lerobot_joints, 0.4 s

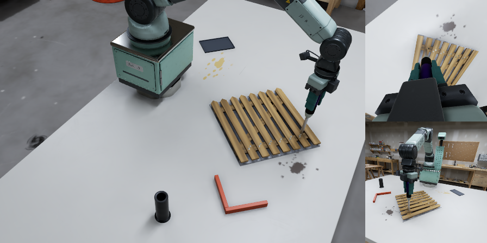R joints -7 56 -5 68 5 56 18, 609 12 177, -1 0 -100, -30 -96 1, 29. Camera 681 -920 958, -36 59 -72, 85 52 0
{"j1.pos": -6.8, "j2.pos": 56.2, "j3.pos": -5.2, "j4.pos": 68.3, "j5.pos": 5.0, "j6.pos": 56.4, "j7.pos": 18.3, "grip.pos": 31}

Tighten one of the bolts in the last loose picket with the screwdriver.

{"j1.pos": -6.6, "j2.pos": 56.0, "j3.pos": -5.0, "j4.pos": 68.9, "j5.pos": 5.2, "j6.pos": 55.7, "j7.pos": 18.0, "grip.pos": 0}
